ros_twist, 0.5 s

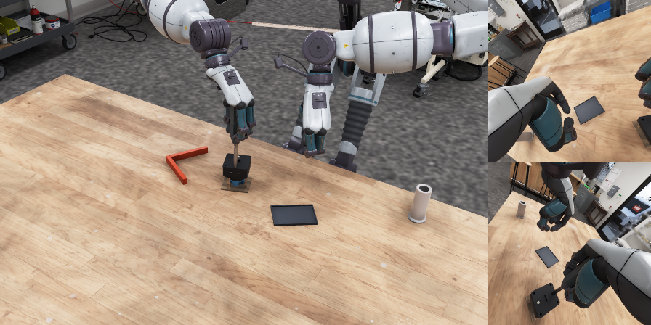R 700 17 950, 2 1 -100, 50 87 2, 24, tips 14 34 152, 34 76 154, 8 80 154. L 654 200 935, -15 -12 -98, -78 -60 19, 1, tips 24 -42 133, 27 -74 135, 9 -54 93. Base. Camera 1772 676 1699, -71 -42 -56, -52 85 3

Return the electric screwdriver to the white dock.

right_twist: {linear: {x: -0.021, y: -0.010, z: 0.026}, angular: {x: 0.08, y: -0.19, z: 0.00}}
right_gripper: {position: 0.009}
right_thumb: {thumb_x: 0.000, thumb_y: 0.000, thumb_z: 0.000}
right_index: {index_x: 0.000, index_y: 0.000, index_z: 0.000}
right_middle: {middle_x: 0.000, middle_y: 0.000, middle_z: 0.000}
left_twist: {linear: {x: 0.000, y: 0.000, z: 0.000}, angular: {x: 0.00, y: 0.00, z: 0.00}}
left_gripper: {position: 0.001}
left_thumb: {thumb_x: 0.000, thumb_y: 0.000, thumb_z: 0.000}
left_index: {index_x: 0.000, index_y: 0.000, index_z: 0.000}
left_middle: {middle_x: 0.000, middle_y: 0.000, middle_z: 0.000}
cmd_vel: {linear: {x: 0.000, y: 0.000}, angular: {z: 0.000}}
